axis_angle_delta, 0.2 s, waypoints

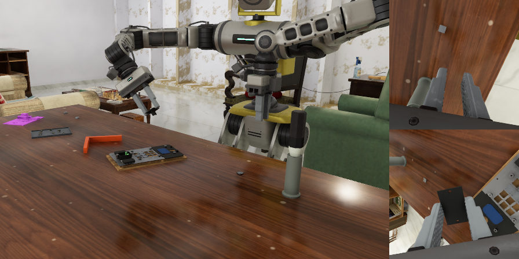R 471 -112 939, -8 63 -77, 45 -67 -60, 31. L 329 200 942, 0 0 -100, -100 0 0, 22. Base. Camera 1239 701 1194, -74 -61 -28, -64 77 2

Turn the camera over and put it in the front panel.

right position: 1.3 -1.4 -2.2; rotation: -0.67 0.42 -0.61 14.0; gripper: 2.5
left position: 0.0 0.0 0.0; rotation: -0.79 0.60 0.12 0.8
base: 0.0 0.0 0.0
